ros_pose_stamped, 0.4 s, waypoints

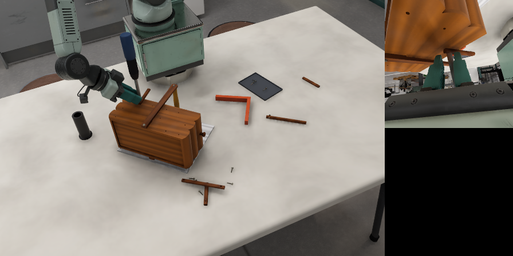R 325 -212 186, 1 67 -74, -100 1 0, 21. Camera 1240 -337 920, -67 22 -70, 39 92 -8
pose: {position: {x: 0.3250, y: -0.2121, z: 0.1863}, orientation: {x: -0.656, y: 0.664, z: 0.253, w: 0.254}}
gripper: {position: 0.0210}

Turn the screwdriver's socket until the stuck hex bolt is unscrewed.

pose: {position: {x: 0.3192, y: -0.2113, z: 0.1867}, orientation: {x: -0.491, y: 0.794, z: 0.186, w: 0.307}}
